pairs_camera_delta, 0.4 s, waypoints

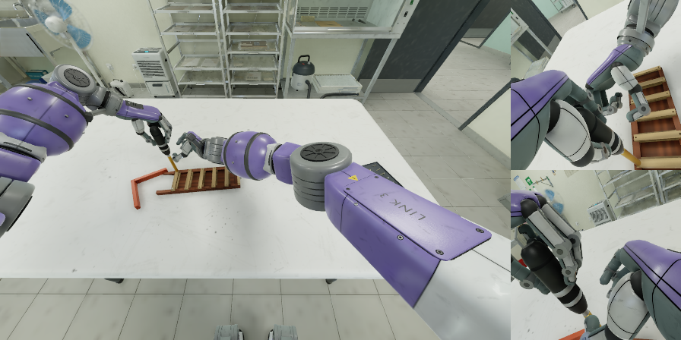R -285 -69 600, -87 37 31, -10 -77 64, 29, tips 16 17 107, 16 77 107, 6 43 74, -10 40 66. L -312 -101 562, 5 64 76, -87 40 -28, 22, tips 15 -25 124, 24 -62 125, 6 -62 126, -10 -43 56. Base. Head 0 50. Camera 1308, 0 -64 -77

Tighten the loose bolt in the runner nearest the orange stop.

R: position x=+56 y=-3 z=+3 rotation rx=-0.1 ry=-0.2 rz=-0.1 grip=-1 thumb thumb_x=+0 thumb_y=+0 thumb_z=+0 index index_x=-1 index_y=+0 index_z=+0 middle middle_x=+0 middle_y=+0 middle_z=+0 ring ring_x=+0 ring_y=+0 ring_z=+0 | L: position x=+26 y=+12 z=-4 rotation rx=+4.2 ry=-7.5 rz=+6.3 grip=-15 thumb thumb_x=+2 thumb_y=-22 thumb_z=-6 index index_x=-2 index_y=+10 index_z=-3 middle middle_x=-1 middle_y=+11 middle_z=-4 ring ring_x=+0 ring_y=+0 ring_z=+0
